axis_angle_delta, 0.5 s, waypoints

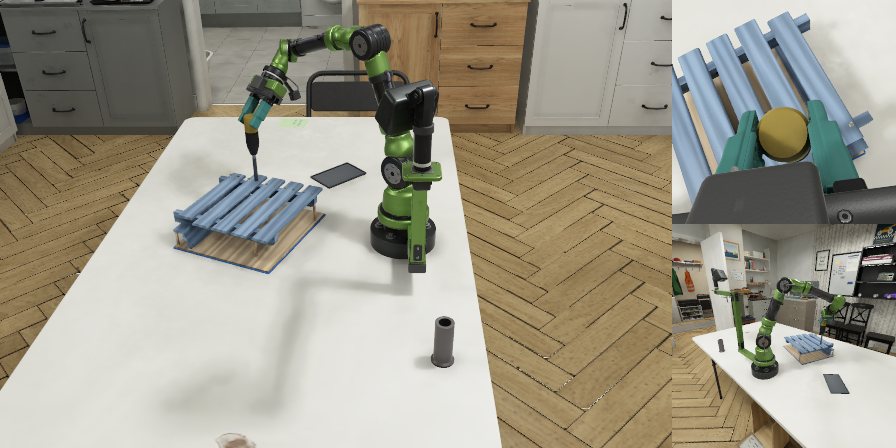R 410 -153 274, 45 55 -70, 77 -64 0, 36. Camera 27 1501 971, 8 -85 -52, -100 -8 -3

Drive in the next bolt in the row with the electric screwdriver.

position: 0.0 0.0 -0.7; rotation: -0.73 0.06 0.68 0.4; gripper: 0.0
